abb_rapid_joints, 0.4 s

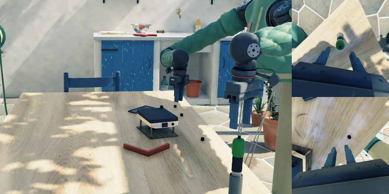R joints 55 31 -79 125 60 -99 136, 518 10 98, 1 0 -100, -73 -68 -1, 26. L joints 52 98 -63 88 95 -79 -60, 535 906 253, 0 0 -100, 77 63 0, 60. Torso joints 727. Camera 951 1983 593, -13 -96 -24, -99 13 2
T_ROB_R: MoveAbsJ [54.6,31.1,-79.4,125.4,59.6,-99.4,135.6], vmax, fine, tool0;
T_ROB_R: g_MoveTo 25.7;
T_ROB_L: MoveAbsJ [52.4,97.8,-63.2,87.6,95.3,-79.1,-60.1], vmax, fine, tool0;
T_ROB_L: g_MoveTo 59.6;
Set_torso [726.9];

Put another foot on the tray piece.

T_ROB_R: MoveAbsJ [51.9,34.8,-81.8,127.1,56.5,-96.4,134.9], vmax, fine, tool0;
T_ROB_L: MoveAbsJ [52.4,97.8,-63.1,87.5,95.3,-79.3,-60.2], vmax, fine, tool0;
Set_torso [725.6];
